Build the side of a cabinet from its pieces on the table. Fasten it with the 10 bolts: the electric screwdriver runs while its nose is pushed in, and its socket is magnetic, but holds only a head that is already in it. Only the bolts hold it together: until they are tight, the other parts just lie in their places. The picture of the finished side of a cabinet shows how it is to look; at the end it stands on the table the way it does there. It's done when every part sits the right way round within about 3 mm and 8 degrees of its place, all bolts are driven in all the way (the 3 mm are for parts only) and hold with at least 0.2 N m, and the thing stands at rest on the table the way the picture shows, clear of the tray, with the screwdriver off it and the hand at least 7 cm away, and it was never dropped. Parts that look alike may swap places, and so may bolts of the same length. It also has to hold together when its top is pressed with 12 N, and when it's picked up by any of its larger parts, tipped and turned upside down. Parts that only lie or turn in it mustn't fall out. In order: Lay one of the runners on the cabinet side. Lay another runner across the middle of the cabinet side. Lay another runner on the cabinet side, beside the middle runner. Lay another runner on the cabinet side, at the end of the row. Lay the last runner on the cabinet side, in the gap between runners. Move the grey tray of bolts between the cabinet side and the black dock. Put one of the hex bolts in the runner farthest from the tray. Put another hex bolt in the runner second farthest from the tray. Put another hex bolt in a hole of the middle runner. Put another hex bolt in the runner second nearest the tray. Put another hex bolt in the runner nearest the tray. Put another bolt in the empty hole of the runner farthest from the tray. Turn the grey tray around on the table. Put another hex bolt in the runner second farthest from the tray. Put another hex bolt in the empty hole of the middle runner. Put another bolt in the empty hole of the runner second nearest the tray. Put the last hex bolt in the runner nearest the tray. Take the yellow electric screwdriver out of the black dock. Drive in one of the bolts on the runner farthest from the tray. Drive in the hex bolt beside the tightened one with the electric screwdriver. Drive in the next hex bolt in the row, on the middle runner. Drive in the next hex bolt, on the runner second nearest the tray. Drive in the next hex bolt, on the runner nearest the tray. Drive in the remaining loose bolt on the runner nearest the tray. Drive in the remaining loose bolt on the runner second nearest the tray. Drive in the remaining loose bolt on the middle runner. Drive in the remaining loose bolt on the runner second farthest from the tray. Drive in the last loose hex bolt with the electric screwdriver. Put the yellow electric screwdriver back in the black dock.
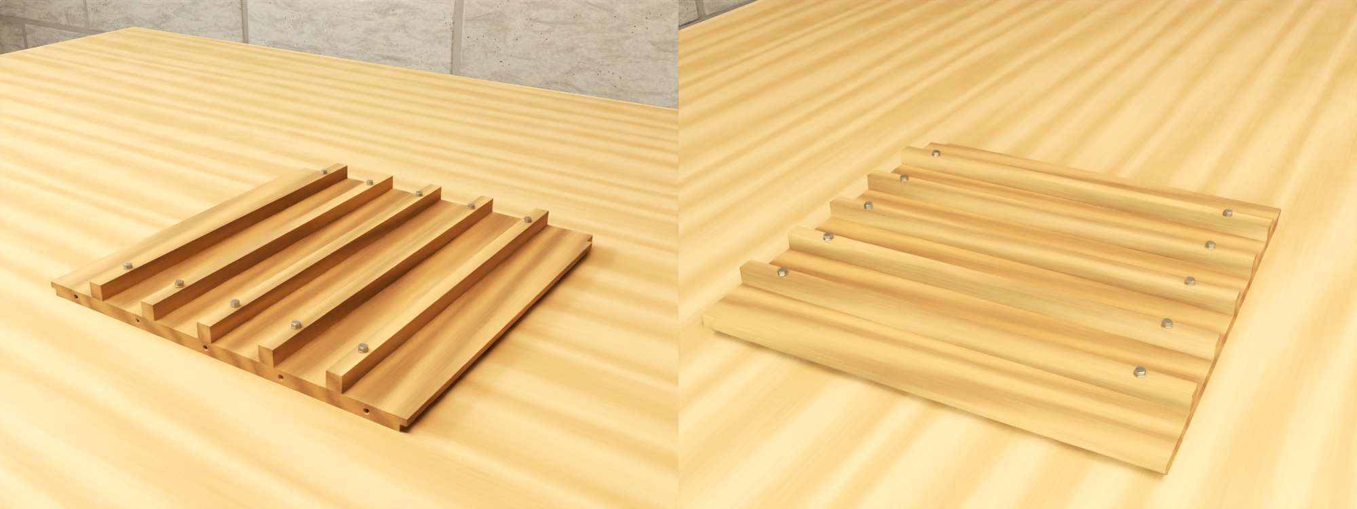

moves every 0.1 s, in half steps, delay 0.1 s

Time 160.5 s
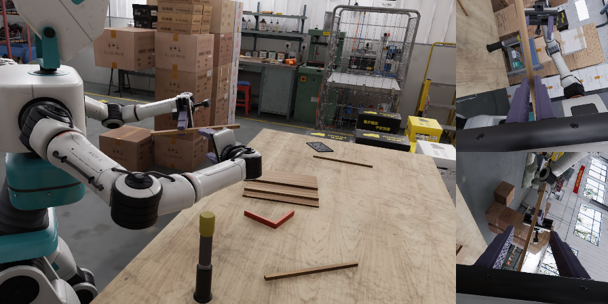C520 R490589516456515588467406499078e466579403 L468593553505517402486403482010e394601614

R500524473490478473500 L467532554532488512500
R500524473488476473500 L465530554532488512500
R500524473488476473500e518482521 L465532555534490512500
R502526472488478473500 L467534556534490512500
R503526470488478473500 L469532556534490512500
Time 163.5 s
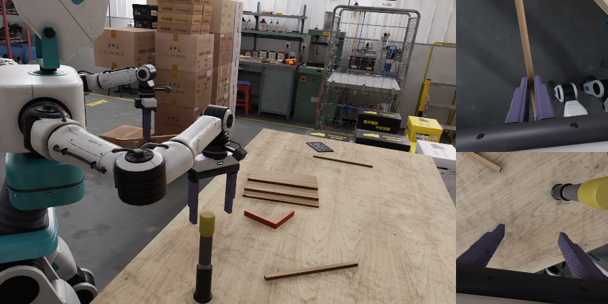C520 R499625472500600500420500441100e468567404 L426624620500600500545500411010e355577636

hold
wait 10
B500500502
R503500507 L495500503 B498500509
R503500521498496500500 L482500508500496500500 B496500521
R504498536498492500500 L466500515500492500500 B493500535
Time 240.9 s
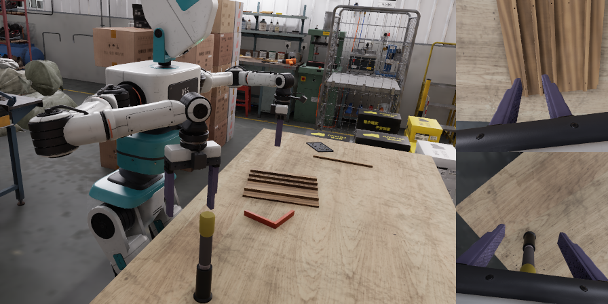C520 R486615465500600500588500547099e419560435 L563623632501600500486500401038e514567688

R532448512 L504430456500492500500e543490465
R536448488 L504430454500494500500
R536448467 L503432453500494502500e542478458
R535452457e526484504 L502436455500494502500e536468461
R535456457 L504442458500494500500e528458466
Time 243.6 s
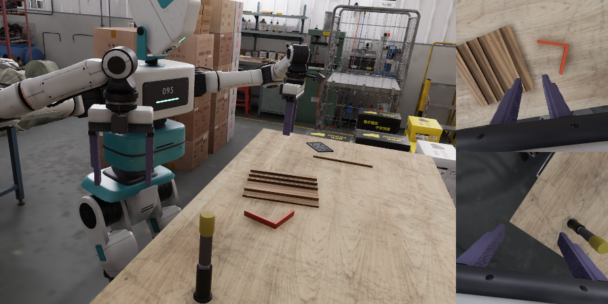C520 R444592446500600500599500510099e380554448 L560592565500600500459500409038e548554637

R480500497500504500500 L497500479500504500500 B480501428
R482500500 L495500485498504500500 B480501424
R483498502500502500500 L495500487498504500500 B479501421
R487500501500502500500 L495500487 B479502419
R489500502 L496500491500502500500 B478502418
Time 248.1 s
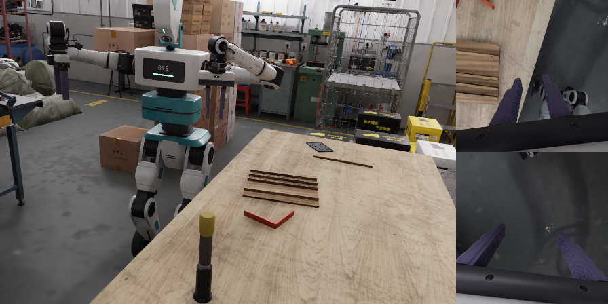C520 R334592642500600501558500418099e306553705 L495592599500600500400500490038e550555639

B477500500
B485500501
R501502496500500500500
L502502499 B500500504
R504500491500498500500 L508502502500498500500 B504500510
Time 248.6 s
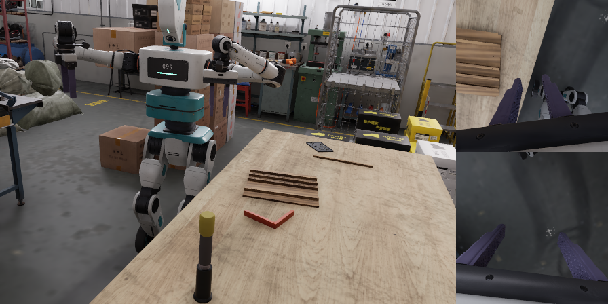C520 R337592653500600500558500418099e309553716 L498592610500600500400500490038e553555650

R512500484500496500500 L517500506500496500500 B506500519
R519500478500494500500 L526500512500494500500 B509500528
R522500474500494500500 L529500515500494500500 B511501536
R522500474500494500500 L529500515500494500500 B514501543
R524500477500492500500 L527500516500492500500 B516501550
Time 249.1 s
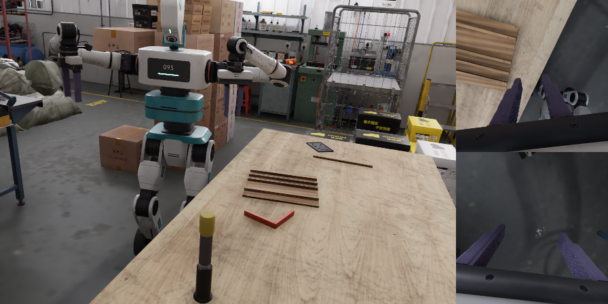C520 R349592633501600500569500428099e312552696 L514592615500600500403500476038e562556660

R521500478500492500500 L525500516502492500500 B518501557
R521500480500494500500 L523500518502494500500 B519501562
R522500485500494502500 L519502517500496500500 B521501567
R519500488 L515500516500496500500 B523501572
R517500490498496500500e508490492 L515500516500496500500 B524502576
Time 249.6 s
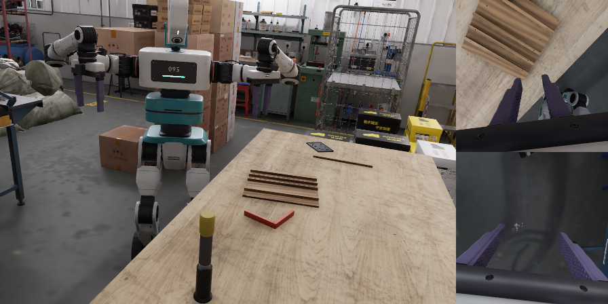C520 R380592599500600501587501451099e327551652 L543592629500600500414500449038e577557685

R516500491 L511500513500496500500 B525502578
R513500497500496500500 L507500512 B526502579
R509502498 L504502509502498500500 B526502581
R505500497 L503500505502498500500 B526502581
R504498499 L503500505 B525502580
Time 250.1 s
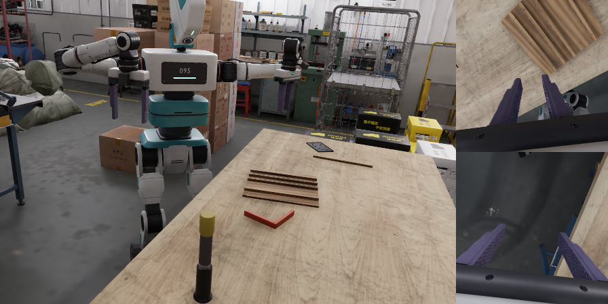C520 R426592571500600501598500482099e358549605 L570592654500600500436500423038e584557717

R500498500 B525502579
R496500501 L499500498 B524502576
R492500500 L498500491500502500500 B523501573
R488500499498502500500 L499500487 B522501569
R486500499500504500500 L497500485500502500500 B520501564
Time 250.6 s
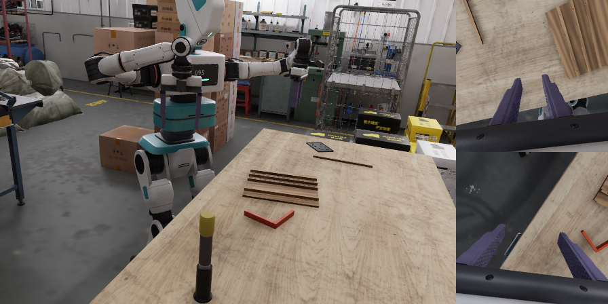C520 R471592560500600501599500512099e397549572 L586592680500600500460500408038e581557745

R484500498500504500500 L498500483500504500500 B518501558
R478500497500506500500 L499500479500506500500 B516501551
R474498496500506500500 L499500477500506500500 B515501545
R473500494500506500500 L502500474500506500500 B512500538
R473500494500506500500 L502500472500506500500 B510500530
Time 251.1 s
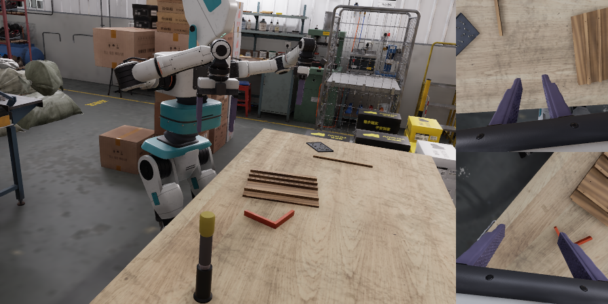C520 R498592558499600500596500527099e427550556 L593592695499600500475500403038e576557760

R469500493500506498500 L499498469500506498500 B507500521
R467500490500506498500 L501498467500506498500 B504500513
R467500490500508500500 L504500466500508500500
R469498491500508500500 L501500469500508500500
R477500493 L501500476
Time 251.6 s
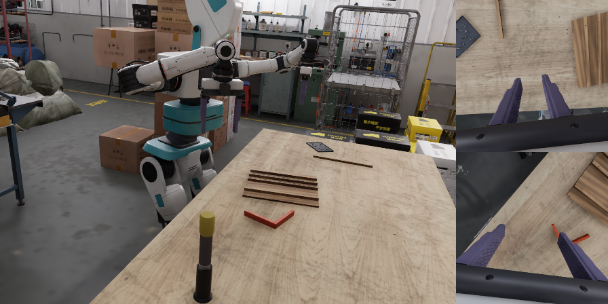C520 R499592556500600500597500526099e430552551 L595592692500600500474500403038e577556758

R486500497500502500500 L501500486500502500500
hold
L500500500
R500500500
hold
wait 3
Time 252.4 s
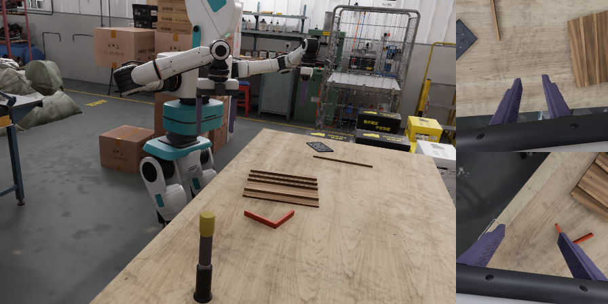C520 R497592555500600500597500524099e427552552 L595592689500600500473500404038e578555755

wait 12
L505506505500500500496
L515516514e493498515
L529528527
L542538539500502500500
L550550549
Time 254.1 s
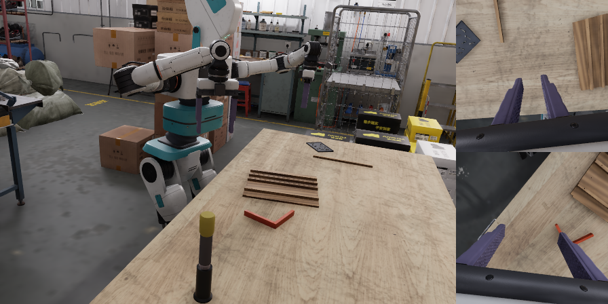C520 R497592555500600500597500524099e427553552 L600597693499600500473500404034e577556758

L555558556e481514539
L556560558
L558560559500502498500
L560562559
L561562557
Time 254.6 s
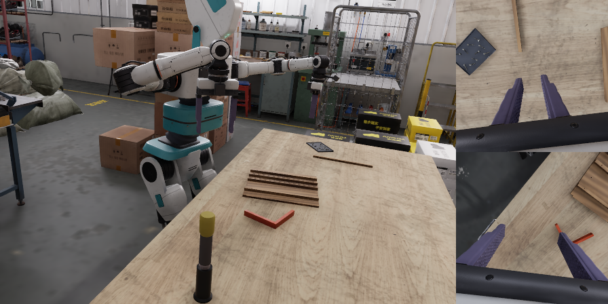C520 R496592555500600500597500524099e427552552 L615613709499600500471500404034e572560767

L558564559500502498500
L558564559
L559562557
L559560555
L559560557500502498500
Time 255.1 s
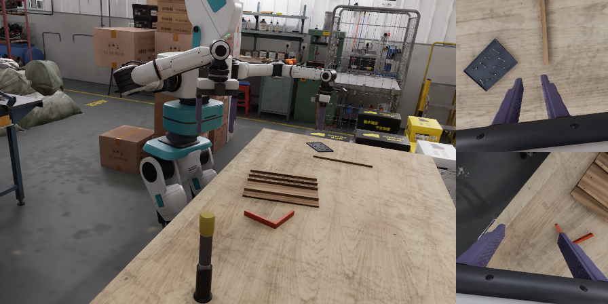C520 R497592555500600500597500524099e427552552 L630629723499600500470500405034e571565769

L558560559
L557556556
L552554551500502498500
L545546543
L536536531
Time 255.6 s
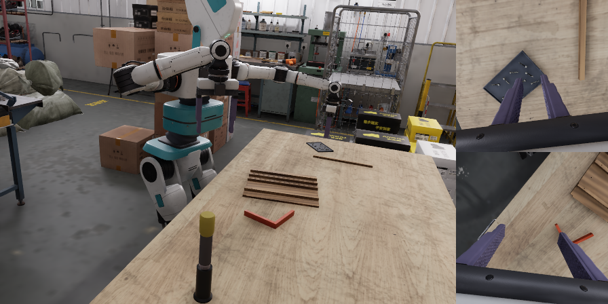C520 R497592555500600500597500524099e427552552 L646646741499600501468500405034e575569763

L523522518
L511510507
hold
hold
hold
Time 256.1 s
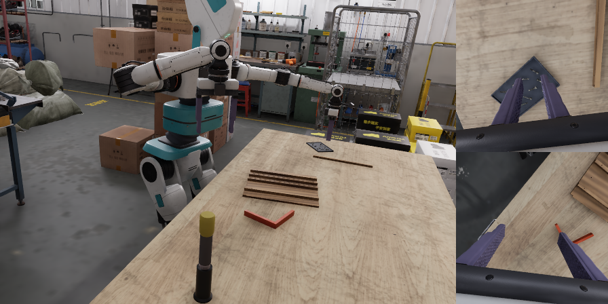C520 R497592555500600500597500524099e427552552 L650650744500600501468500405034e577572757

hold
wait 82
L500500500500500500505
L501500488
L499502469
L498506446
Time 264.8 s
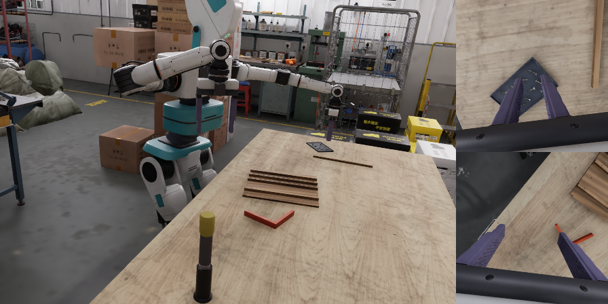C520 R497592555500600500597500524099e427552552 L650650742500600501468501405034e577572757

L498510428500502500505
L497510413500502500497e514500464
L497508407
L497510405
L498516411498500500507
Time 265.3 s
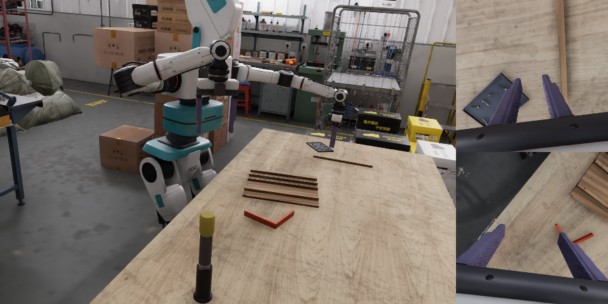C520 R497592555500600500597500524099e427553552 L650652721500600501468501405038e580573749

L499520426
L500522445
L500522465
L500522484
L499516494
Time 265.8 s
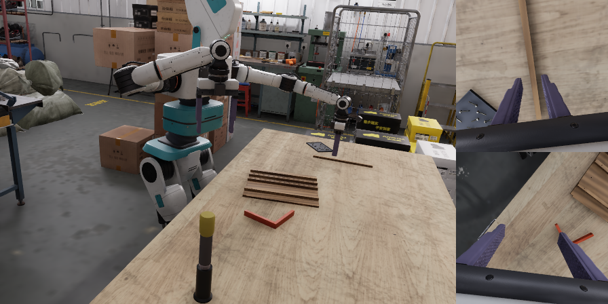C520 R497592555500600500597500524099e427553552 L649657705500600500468500405036e583576737

hold
hold
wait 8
L500502500
L500506502500502500500
L500510502
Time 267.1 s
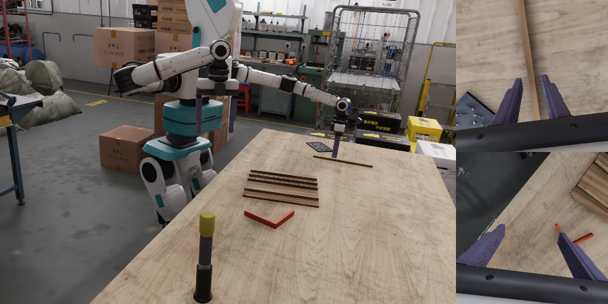C520 R497592555500600500597500524099e427553552 L649659705500600500468500405036e583577736

L500510502
L500510500
L500510500
L500510500
L500510500
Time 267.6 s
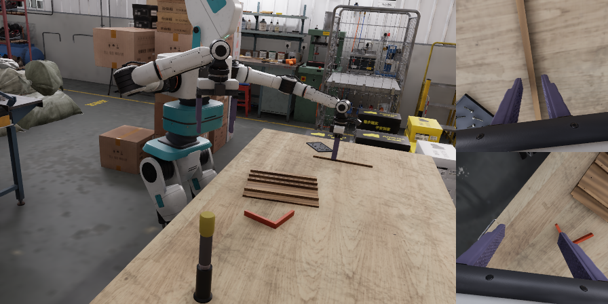C520 R497592555500600500597500524099e427553552 L649662705500600500467500406036e583579735

L500508498
L500508500
L498508500
hold
hold
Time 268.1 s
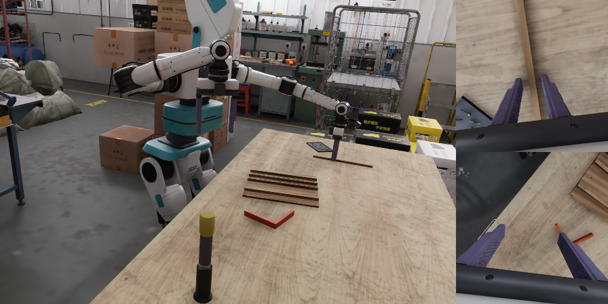C520 R497592555500600500597500524099e427553552 L649665705500600500467500406036e583580735

hold
hold
hold
hold
hold
L500500500500500500464
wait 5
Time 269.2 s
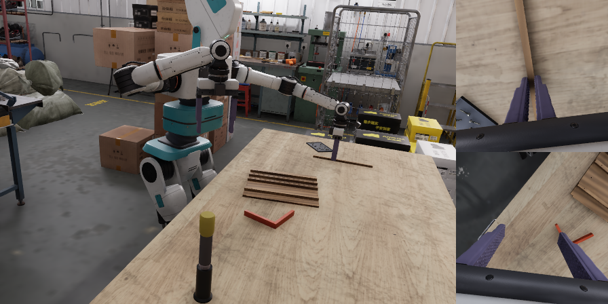C520 R497592555500600500597500524099e427553552 L649665705500600500467500406011e582580735

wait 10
R500500500500500500460
R503500503504502501460 L500486500
R507502506508506502460e504490501 L500468500
R513504507512512503500 L499448498
R516506512518518502460e513490499 L494434492
R522508513522520503465 L481434483497502497500
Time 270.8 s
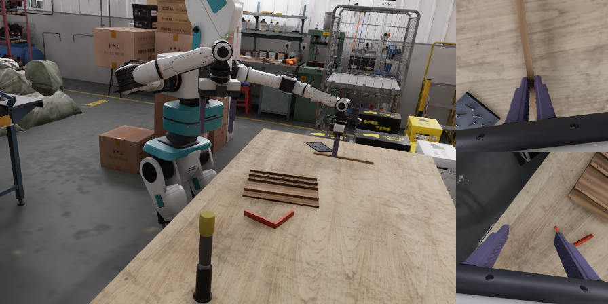C520 R498592556499600506598500519074e429551552 L649658704500600500467500406011e583577737

R524508514524522503500 L466442468495502495500
R525508516526524504500 L452460452492502492500
R527506515526524504500 L440474439490504491500
R527506515526524504500 L432482431490506491500
R529506517526524504500 L430484430488504491500e491492529
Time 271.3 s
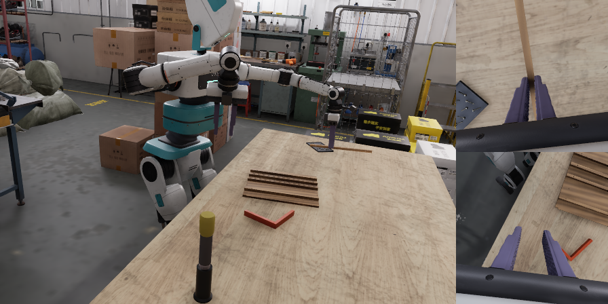C520 R505594560499596529600502498039e435552551 L639645694507600495465498407011e580571750

R527506515526524504500 L430484429488504489500
R527504515526524504500 L430480429488506489500
R528504513526524504500e513506499 L431478427488506489500
R530504513526524504500 L431482427488504489500
R529506515526524504500 L429484426488504489500
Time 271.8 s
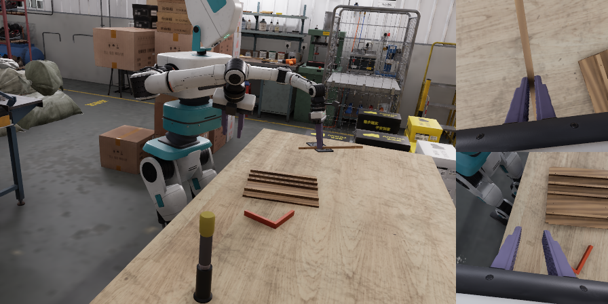C520 R512596565504586552597510477039e440555551 L620639675518597484460492409011e579569754

R530506513526524504500 L429484426488506489500
R530504511526524504500 L431482427488506489500
R530506511526524504500 L431482427488506489500
R530506513526524504500 L429480426490504490500e513502452
R530504513526524504500 L426480428490504490500
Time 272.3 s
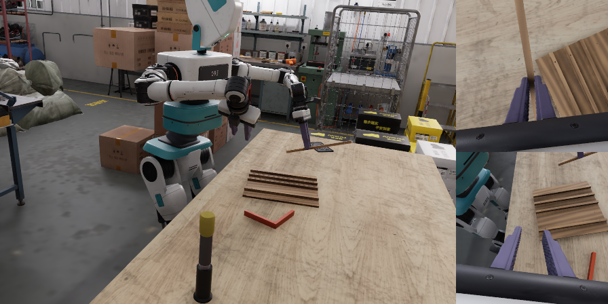C520 R521597568514571569589522459039e443560551 L600635654528592473455487412011e581571748

R528502511526524504500 L426482430489506487500
R531502509526524504500 L427484432489506487500e511506433
R533502510526524504500 L427482432488506489500
R533502508526524504500 L428478430488506489500
R531500507526524502500 L426478430489504487500
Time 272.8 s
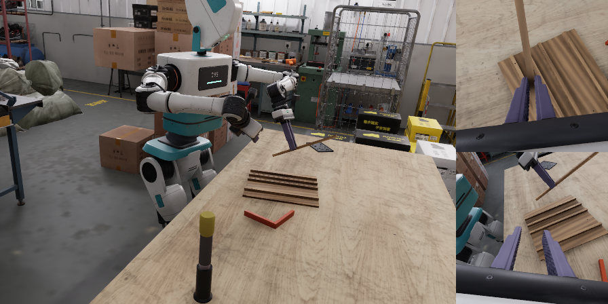C520 R529598572528553580576538448039e443567551 L580630635537585462449484415011e584572729

R529504507526524504500 L426482430489504487500e490504401
R531504507528524504500 L428482430489506487500
R531502509526524504500 L432480431489506487500
R531502509526524504500 L433482433490504490500
R531502507526524504500 L434484438490504490500e465498412
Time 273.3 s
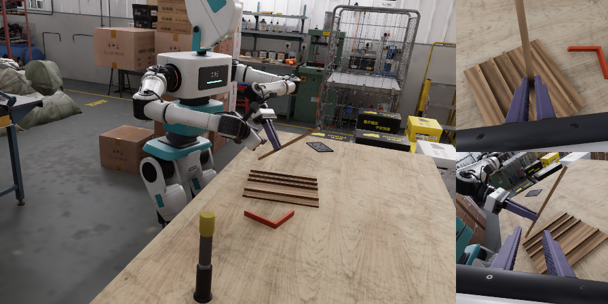C520 R538599574545534582562555444039e440573551 L560624615545575452443482420011e581574703

R532504512522522503500 L446488451492504492500
R533506518518518502500 L461490462493504494500
R536510529514512503500 L478494479497502497500
R538512540508508502500
R537510545
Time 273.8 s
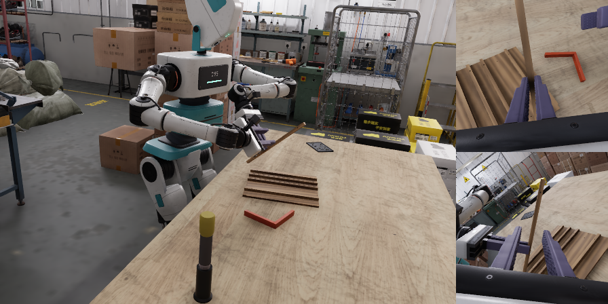C520 R547600578559520578550567445039e438577552 L547621603548569446440481422011e573574686

R535510545
R528510537 L500500500
R520508529
R511504515
hold
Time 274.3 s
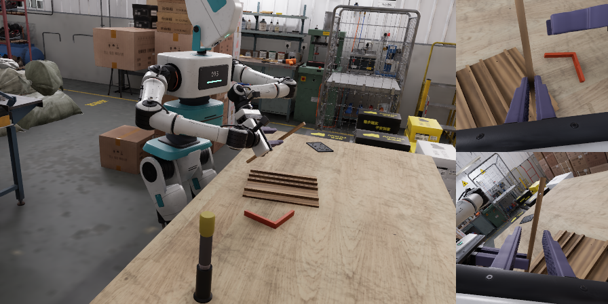C520 R556603589560519578549568445039e442580552 L548621603548569446440481422011e573574686

hold
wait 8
R501500502
R506502508
R511504513502500500500
R514506518
